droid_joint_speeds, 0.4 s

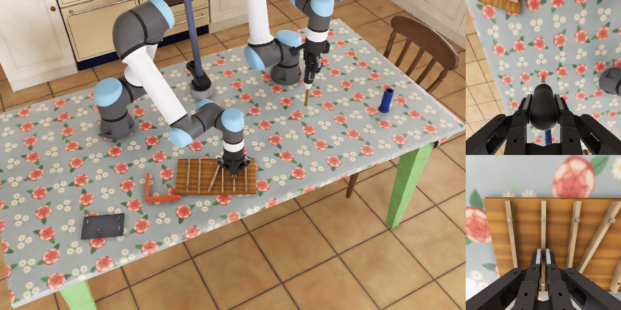R joints 22 26 107 133 90 -134, 539 -83 797, 0 0 -100, -41 -91 0, 5. L joints -2 -17 108 90 88 -102, 431 290 1081, -1 -5 -100, -99 17 0, 35. Camera 1603 -565 2151, -62 28 -73, 42 91 -1

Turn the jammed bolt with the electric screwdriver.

[0.00, 0.00, 0.00, 0.00, 0.00, 0.00, 1.00, 0.00, 0.00, 0.00, 0.00, 0.00, 0.00, 0.70]
